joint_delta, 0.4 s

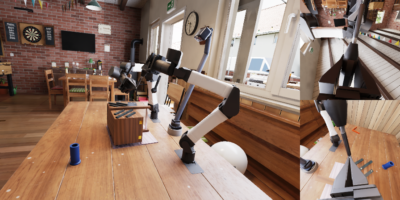R joints 28 11 77 70 29 98, 300 20 326, -25 86 -45, 88 39 26, 1. L joints 37 -38 112 5 60 -9, 255 51 436, 37 -92 16, 88 40 25, 34. Camera 474 923 483, -28 -93 -24, -96 27 7

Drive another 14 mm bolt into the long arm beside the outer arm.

R500500498501501500499 L500499500499500500489
